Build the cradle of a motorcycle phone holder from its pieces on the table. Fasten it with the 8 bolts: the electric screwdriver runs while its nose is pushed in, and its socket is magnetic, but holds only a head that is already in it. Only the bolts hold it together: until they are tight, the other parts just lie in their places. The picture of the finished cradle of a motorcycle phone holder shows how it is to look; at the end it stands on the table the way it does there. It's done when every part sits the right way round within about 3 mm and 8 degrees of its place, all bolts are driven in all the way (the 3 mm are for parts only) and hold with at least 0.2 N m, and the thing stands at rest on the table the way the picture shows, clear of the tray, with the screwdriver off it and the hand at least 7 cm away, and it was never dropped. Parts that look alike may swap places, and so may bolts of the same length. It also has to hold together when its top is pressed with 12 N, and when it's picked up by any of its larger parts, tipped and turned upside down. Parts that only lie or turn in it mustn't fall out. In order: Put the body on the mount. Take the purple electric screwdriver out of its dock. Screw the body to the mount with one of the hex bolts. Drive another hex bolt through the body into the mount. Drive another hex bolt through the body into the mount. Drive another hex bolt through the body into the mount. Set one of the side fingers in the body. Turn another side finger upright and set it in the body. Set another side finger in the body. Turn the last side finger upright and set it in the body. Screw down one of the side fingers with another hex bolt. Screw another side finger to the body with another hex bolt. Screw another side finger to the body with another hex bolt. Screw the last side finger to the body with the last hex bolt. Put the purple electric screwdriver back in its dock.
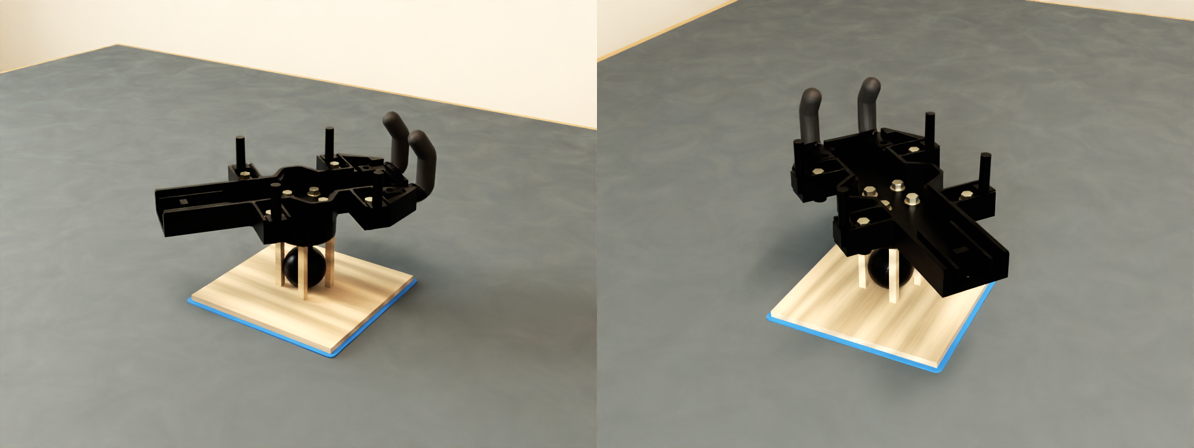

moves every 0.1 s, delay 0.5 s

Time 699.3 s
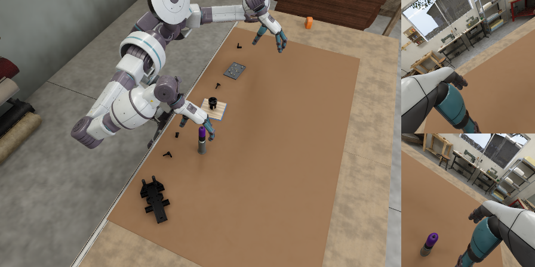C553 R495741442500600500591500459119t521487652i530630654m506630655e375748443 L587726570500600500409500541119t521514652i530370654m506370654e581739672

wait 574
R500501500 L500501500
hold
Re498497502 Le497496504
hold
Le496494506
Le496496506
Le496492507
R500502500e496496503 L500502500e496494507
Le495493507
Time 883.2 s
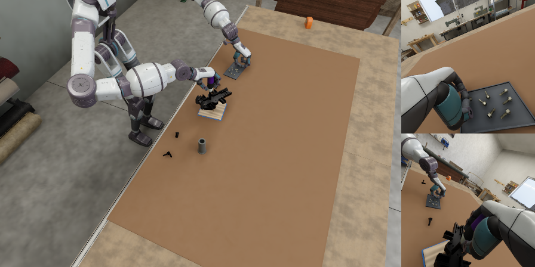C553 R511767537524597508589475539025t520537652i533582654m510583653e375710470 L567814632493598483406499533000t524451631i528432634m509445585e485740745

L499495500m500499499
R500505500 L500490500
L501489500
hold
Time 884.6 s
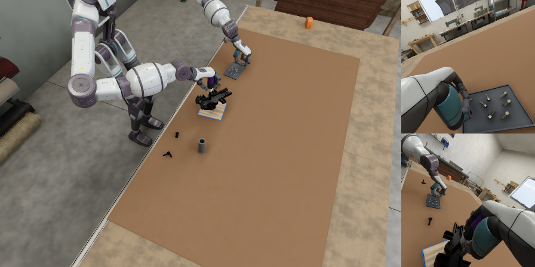C553 R512767536524597508589475539025t521537652i533582654m510583653e375710470 L567811632493598483406499533000t524450632i528432634m509444579e485738746

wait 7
R500504500
R500501500
R500498500
R500495500m499489496
R500493500
R500488501 Li501507496
R499484501
R498488501
R499494500i499488496
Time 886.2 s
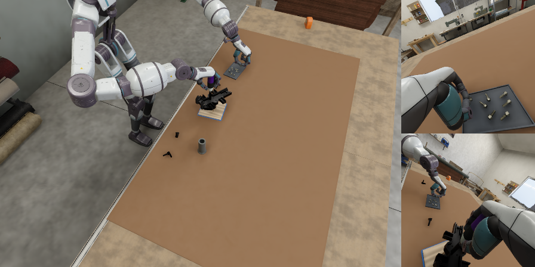C553 R512766536524597508589475539025t522537652i533582654m510583653e375710470 L567811632493598483406498533000t524450632i528432634m509444579e485738746

R500497499t503523492
L500501500t501494497
Rt502523492
hold
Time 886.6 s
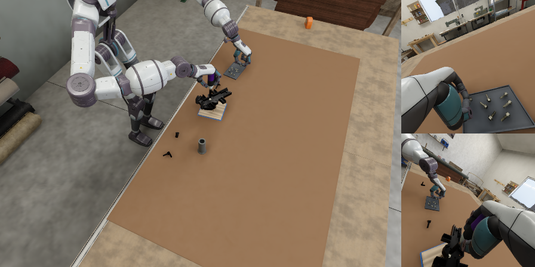C553 R512762537524597508589475539025t524537652i533583654m509582653e375709469 L567811632493598483406499533000t524450632i528432634m509444579e485738746

hold
hold
Rt501522493
hold
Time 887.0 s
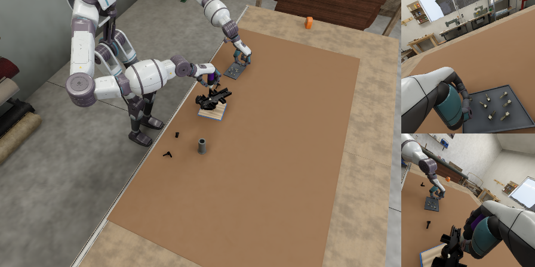C553 R512761536524597508589475539025t524537652i533583654m509582653e374708469 L567811631493598483406498533000t524451632i528432634m509444579e485738746

hold
hold
hold
hold
hold
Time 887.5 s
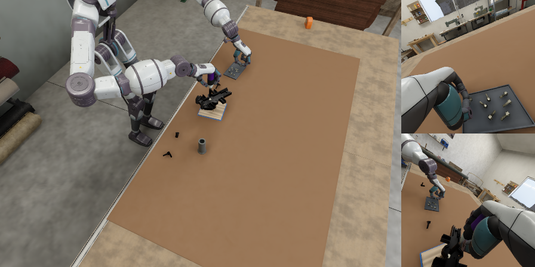C553 R511761536524597508589475539025t523537652i533582654m509582653e374708469 L567811632493598483406498533000t524451632i528432634m509444579e485738746

hold
hold
hold
Rt501523493
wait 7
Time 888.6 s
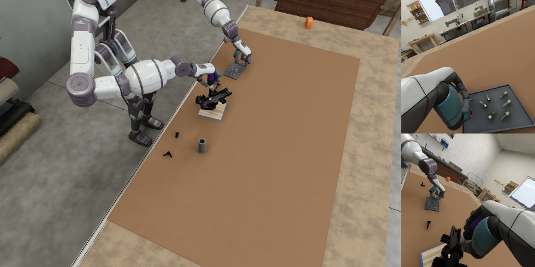C553 R511761536524597508589475539025t523537652i533582654m509583654e374708469 L567811632493598483406498533000t524451632i528432634m509444579e485738746

hold
hold
Rt501522492i498489497
hold
hold
Rm500490496
hold
hold
Rt501522493
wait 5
Lt502494498
hold
Li502508495
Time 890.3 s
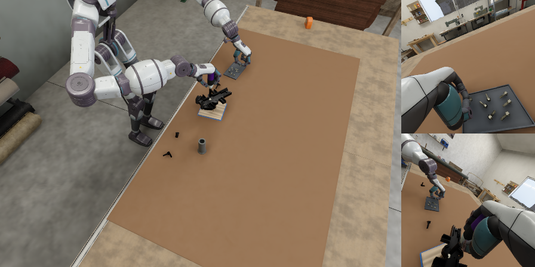C553 R511761536524597508589475539025t522537652i533582654m509583654e374708469 L567811632493598483406498533000t524451632i528432634m509444579e485738746

Rt501522493 Lt501493497i502509495
hold
hold
hold
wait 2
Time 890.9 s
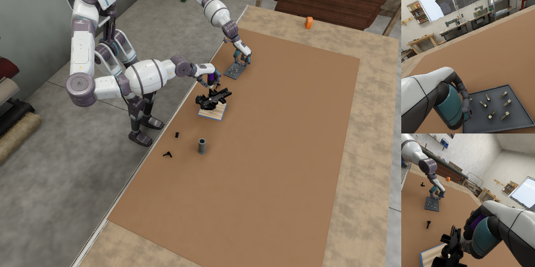C553 R511761536524597508589475539025t522537652i533582654m509583654e374708469 L567811632493598483406498533000t525450632i528432634m509444579e485738746

hold
hold
hold
hold
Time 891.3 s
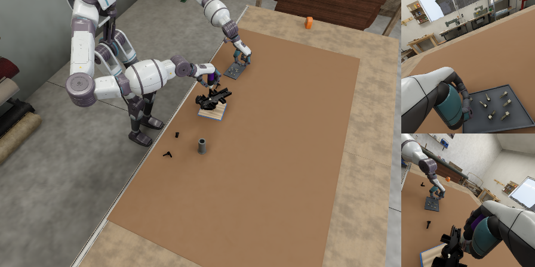C553 R511761536524597508589475539025t522537652i533582654m509583654e374708469 L567811632493598483406498533000t525450632i528432635m509444579e485738746

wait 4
Rt501522493
hold
R500498501 L500499500499501500500
R502495503 L500496501497501501500
R504489505500500501500 L501491501495502503500
R508480509500500502500 L500485499491504505500
R511473512500500502500 L499479495486506507500e503483511
R515467516500500502500 L495475488482507509500
R519462519500500503500e532489503 L491472480479508511500
R522462522501500503500 L486473470477509512500
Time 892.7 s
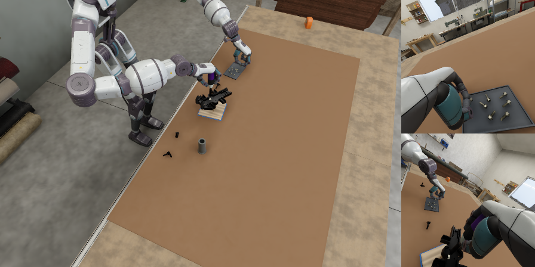C553 R512760537524597509589475538025t522537652i533582654m509583654e375708469 L567810632491598481406498534000t525450632i528432635m509444579e485738746

R524465524501501503500 L483475465477509512500
R525472528501500503500 L480478462477509512500
R527473530500500503500 L480477460477509512500
R528476531500500503500e547491515 L480478460478509513500
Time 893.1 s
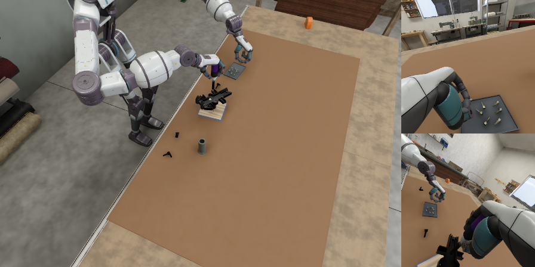C553 R517749542521597509590478538025t522537652i533582654m509583654e382706470 L565801627479591463409497542000t525450632i528432635m509444579e486732750

R528478533500501503500 L479481459480509515500
R528479533501500503500 L479482458481508517500
R528479531501500502500 L479482456482508518500
R525484526501500502500e536490518 L479483457483509518500
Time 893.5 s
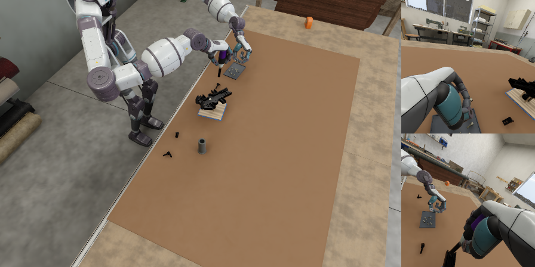C553 R527736553516598510591481538025t521537652i533582654m509583654e398703473 L558790612460571441416498554000t525450632i528432635m509444579e486735747

R520492521500501502500 L481483459483509518500
R513499513500501502500 L484482465483508518500
R507505508500500502500 L487479472484508518500e497519460
R503506503 L492478482486508517500
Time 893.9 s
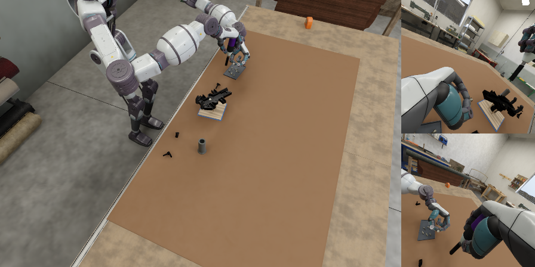C553 R538727566511599511592486538025t521537652i533582654m509583654e418700480 L549780595441542431424497564000t525450632i528433635m509444579e485748735

R501505502501500500500 L496479490488507514500
R501503500 L498485496491505510500
R500501500500500500500 L499489498494503507500
L500494500497501504500
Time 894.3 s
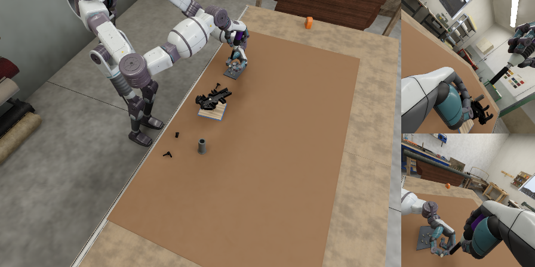C553 R545725574507599511592489537025t521537652i533582654m509583654e430698487 L541772579426509434433496574000t525450632i528433635m509444579e483760716

Rm499489496
hold
hold
hold
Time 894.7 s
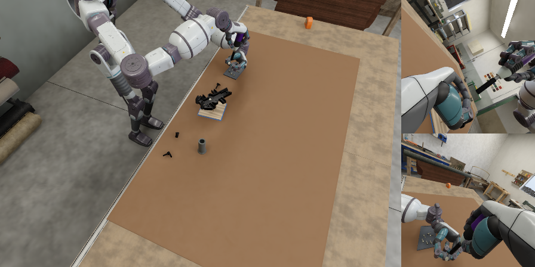C553 R546727575506599512592490537025t521537652i533582654m509583654e431699488 L539763576421485441441496580000t525450632i528433635m509444579e483765705

hold
L500500500
hold
hold
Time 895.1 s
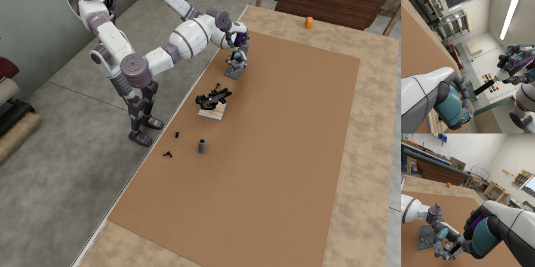C553 R546727575506599511592490537025t521537652i533582654m508583654e431699488 L539762576421482441441496581000t525450632i528433635m509444579e483765704

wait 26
Rt501522493
hold
hold
hold
hold
hold
hold
hold
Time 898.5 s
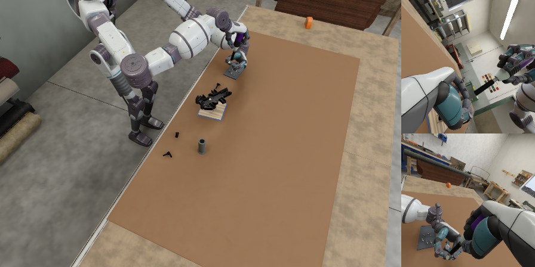C553 R546727575506599511592490537025t521537652i533582654m508583654e431699488 L539762576421483441441496581000t525450632i528433635m509444579e483765704

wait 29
Rt502522493
hold
Rm500489495
R500499500500499500500
R500499500500496500500
R500499501500492500500
R500500501500488500500
R500501502500486500500
R500502502501488500500
R500501501501491500500
hold
hold
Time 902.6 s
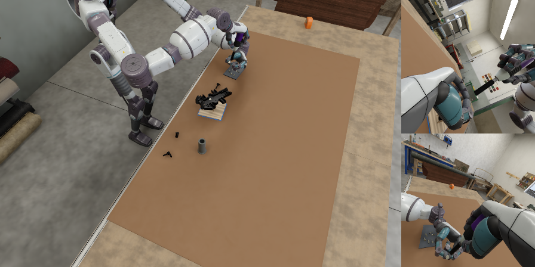C553 R546727575505599512589490544025t521537652i533582654m508583653e431699488 L539762575421483441441496581000t525450632i528433635m509444579e483765704

hold
hold
hold
hold
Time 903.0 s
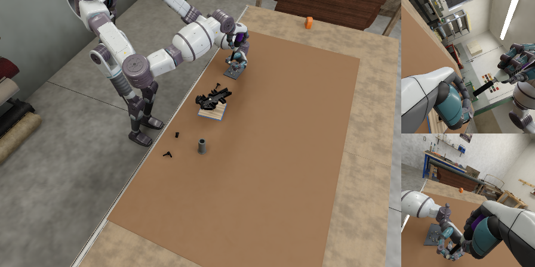C553 R546728576503599513581490558025t521537652i533582654m508583653e432700489 L539762576421483441441496581000t525450632i528433635m509444579e483765704

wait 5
R497499500500500499500
R490500500500499495500
R484502499500498492500 Lt502493497
R487502498
R494502499500499498500
R500502501
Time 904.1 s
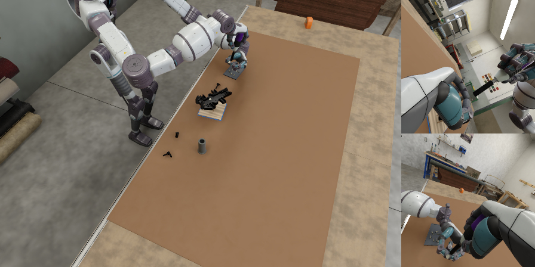C553 R546728576503599513581490558025t521537652i533582654m508583653e433700489 L539762576421483441441496581000t525450632i528433635m509444579e483765704

R502503501e501498500
R501501501500499500500
R499500499500498500500
R496500499501497498500
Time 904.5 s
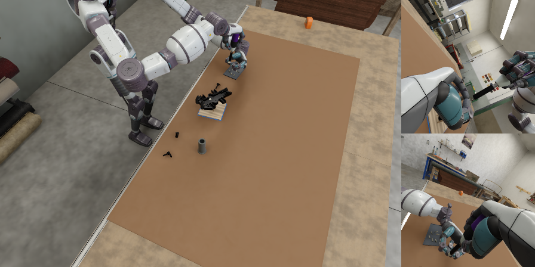C553 R542729575511599513579483559025t521537652i533582654m508583653e427703486 L539762575421483441441496581000t525450632i528433635m509444579e483765704

R494500499501496496500
R491500499500494493500 L500499500
R488499500500493491500
R487501499500493489500
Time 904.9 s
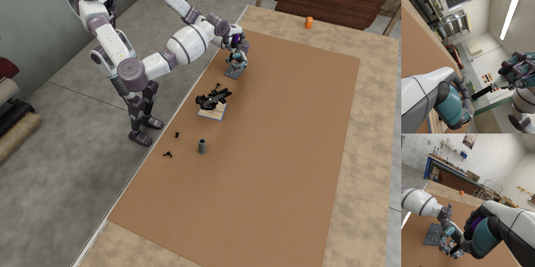C553 R542730575511599513578484560025t521537652i533582654m508583653e427703486 L539762576421482441441496581000t525450632i528433635m509444579e483765704

R489501500500493489500
R493500499
Lt501493497
hold
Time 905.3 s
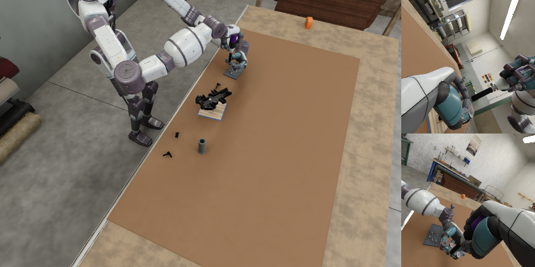C553 R540730575517598514573478565025t521537652i533582654m508583653e424705484 L539762575421483441441496581000t525450632i528433635m509444579e483765704

hold
hold
hold
Lt501495498i501506496
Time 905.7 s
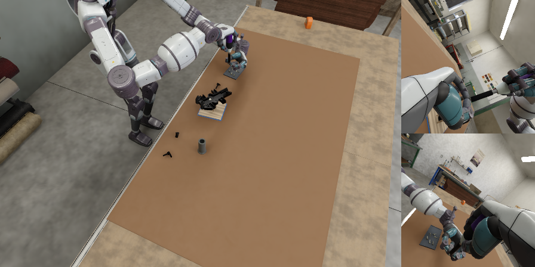C553 R536731575527595516565470570025t521537652i533582654m508583653e417708482 L539762575421483441441496581000t526451633i528433635m509444579e483765704

L500501500t500499500i500502499
Lt500501500i500499500
hold
Lt500501500i500499500
Lt500502500i500498500
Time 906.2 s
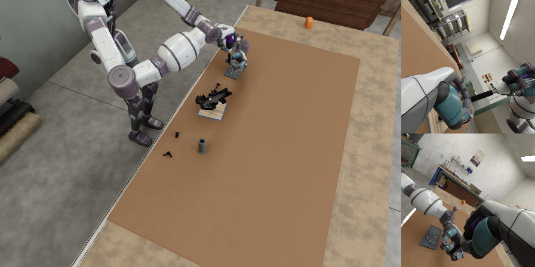C553 R537731575527595516565470570025t521537652i533582654m508583653e417708482 L539762576421483441441496581000t526450633i528433635m509444579e483765704

Lt500503500i500497500m500500501
Lt499503500i499497500m500501506
Lm500502509
Lt499502500m500502509
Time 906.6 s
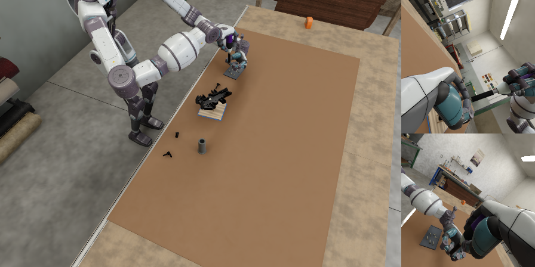C553 R536731575526595516565470570025t521537652i533582654m508583653e417708482 L539762575421483441441496581000t526451633i528432635m509444579e483765704

Lt499503500i499498500m500500507
L500501500t499503500i499497500m500499505
L500503500m500500503
L500506500m500500502
L500509501
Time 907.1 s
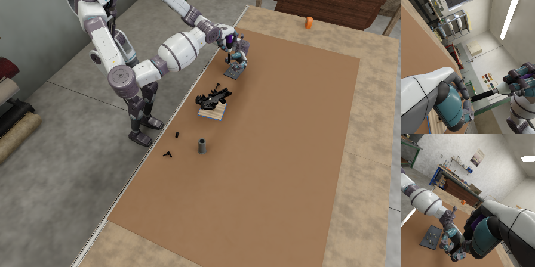C553 R536731575526595516565470570025t521537652i533582654m508583653e417708482 L539762575421483441441496581000t525455633i527428635m509446584e483765704

L500511501
L500510500
L500506500
L500502500
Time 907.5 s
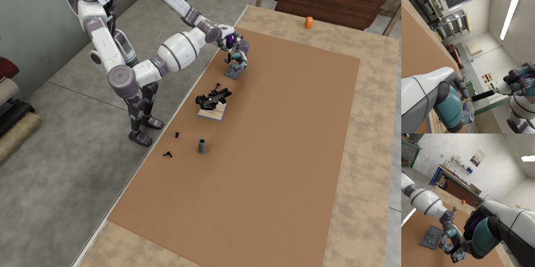C553 R536731575526595516565470570025t521537652i533582654m508583653e417708482 L539763575421483441441496581001t524457633i527425635m509446592e483765704

hold
hold
hold
hold
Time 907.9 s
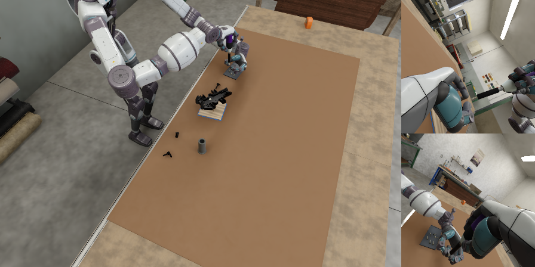C553 R536731575526595516565470570025t521537652i533582654m508583653e417708482 L539767576421482441441496581002t524458633i527425635m509446593e482766702

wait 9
Rm501489496
hold
Rm500489496
hold
hold
hold
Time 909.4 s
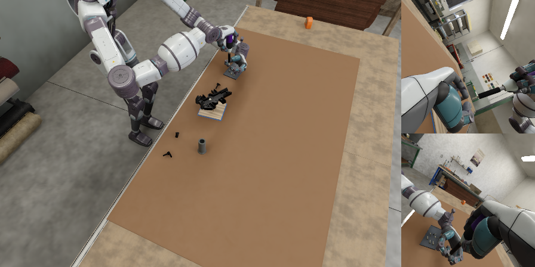C553 R536731575526595516565470570025t521537652i533582654m508583653e417708482 L539768576421483441441496581002t524458633i527425635m509446593e482766702

hold
hold
hold
hold
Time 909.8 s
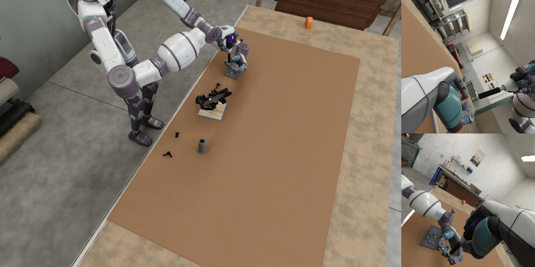C553 R536731575526595516565470570025t521537652i533582654m509583654e417708482 L539768576421483441441496581002t524458633i527425635m509446593e482766702

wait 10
Rt502522493
hold
hold
hold
hold
hold
hold
hold
hold
Rt503523493
hold
hold
hold
hold
hold
hold
hold
hold
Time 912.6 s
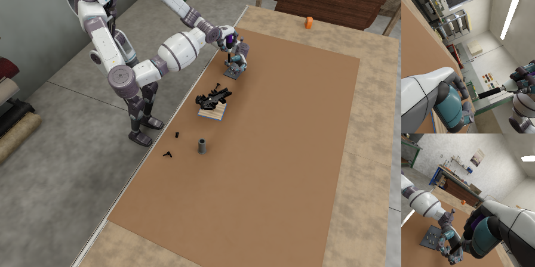C553 R536731575526595516565470570025t522537652i533582654m509583654e417708482 L539768576421483441441496581002t524458633i527425635m509446593e482766702

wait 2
R500498500 L500502500
R500497498500502501500 L500507500
R498497493500504502500 L500513501500500498500e502499498
R495499484500506503500 L502517503502501496500
R492503474501509505500 L505517506505501491500
R489508466501511506500e478494488 L507516509508502486500
R487514460500512507500 L509512512511503481500
R487517456500512507500 L512508515514503476500
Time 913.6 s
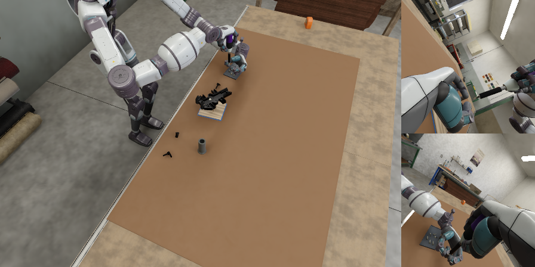C553 R536731575526595516566471569025t522537652i533582654m509583654e417708482 L539769576421483441441496581002t524458633i527425635m509446593e481767701

R487518454500512507500 L513506516515503474500
R487517452500511506500e472495489 L513505516516504473500
R488516456500510506500 L512505515516504473500
R490518464500509505500 L512504516516504473500
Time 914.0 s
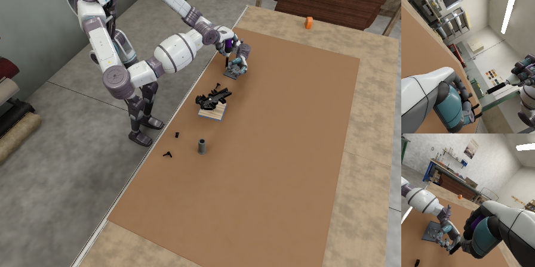C553 R533732565521597514575475561025t522537652i533582654m509583654e411706478 L541776578419495442442498582002t524458633i527425635m509446593e484764702

R492522476500506504500 L510506516515504473500
R495526486500504502500 L511506516515504473500e513474519
R498526493 L511508516513506474500
R499524497 L513509517511509476500
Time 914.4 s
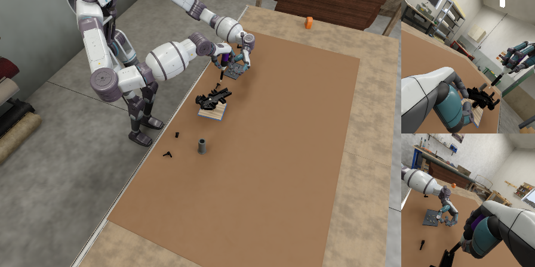C553 R528740546514598511586482547025t522537652i533582654m509583654e399705473 L546781584421535449446500584002t524458633i527425635m509446593e492754710

R499519499 L514512520508514478500
R499513500t501522492 L517514522505519479500
R500508500 L519516525503522481500
R500503500 L519518527502524482500e506494495
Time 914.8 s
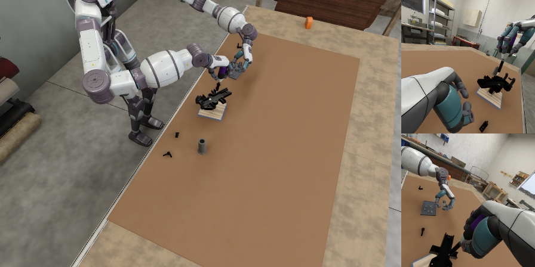C553 R524749535510599511591487539025t522537652i533582654m509583654e392707472 L551785591439571465451501587002t524458633i527425635m509446593e498744718

L518519526502525483500
L516519523502525483500
L511518516501524484500
L506517511501521486500
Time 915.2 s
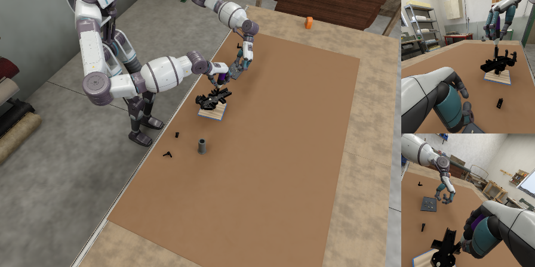C553 R524758534510599511592487538025t522537652i533582654m509583654e391710472 L558791600462591484469504595002t524458633i527425635m509446593e501738720

L502515506502516489500
L501511503502511492500
L500507500501507495500
Rt502522493
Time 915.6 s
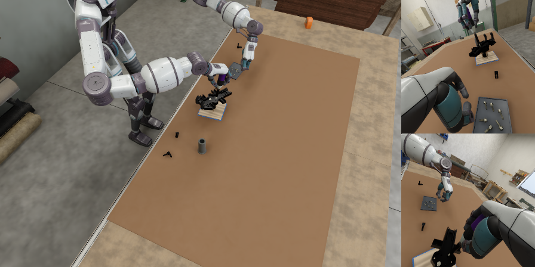C553 R524759534510599510592487538025t521537652i533582654m509583654e391710473 L566799611482598496504505600002t524458633i527425635m509446593e503737718

hold
L499499500
hold
hold
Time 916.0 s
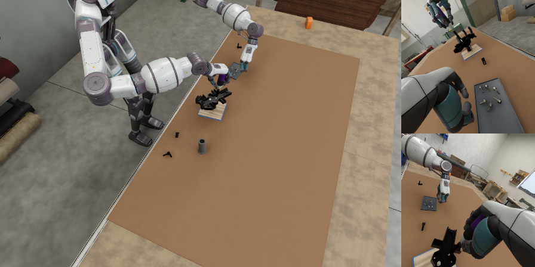C553 R524759534510599510592487538025t521537652i533582654m509583654e391710472 L569805614498600500529501596002t524458633i527425635m509446593e503737716

hold
hold
hold
hold
